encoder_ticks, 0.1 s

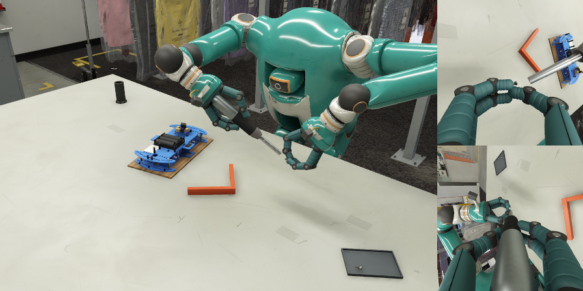R joints 109 21 -40 48 110 -92 114, 547 136 217, -39 68 -62, 28 -55 -78, 21, tips 0 -19 145, 12 20 146, -12 19 146. L joints 71 102 -50 121 -69 43 -61, 483 255 106, 30 -50 -81, -16 -86 48, 0, tips 0 6 129, 12 -3 130, -12 -3 130. Torso joints 372. Base. Camera 1273 739 651, -64 -60 -48, -68 73 0
3290,2286,1593,2598,3296,1004,3349,21,0,-19,145,12,20,146,-12,19,146,2860,3212,1476,3429,1260,2541,1357,0,0,6,129,12,-3,130,-12,-3,130,372,0,0,2048

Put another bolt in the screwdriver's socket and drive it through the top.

3290,2287,1593,2599,3297,1003,3350,6,0,8,132,12,-3,138,-12,-1,138,2853,3217,1481,3449,1264,2516,1318,0,0,4,127,12,-1,129,-12,-3,129,372,0,0,2048
